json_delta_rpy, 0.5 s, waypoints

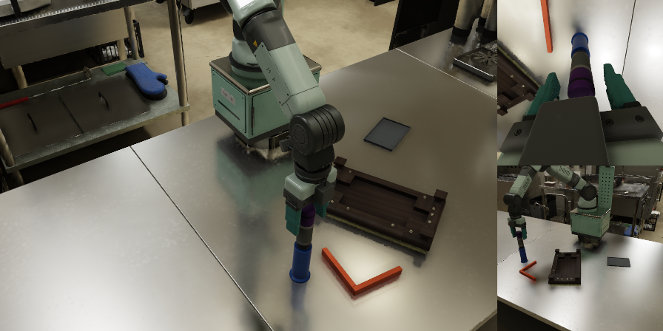R 501 -254 188, 1 -1 -100, 10 -99 1, 67. Camera 972 -709 882, -63 42 -65, 56 83 0

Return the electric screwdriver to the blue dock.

{"arm": {"position": {"x": -11.1, "y": 4.5, "z": 81.7}, "rotation": {"roll": 0.0, "pitch": -0.1, "yaw": 0.0}, "grip": 0.81}}
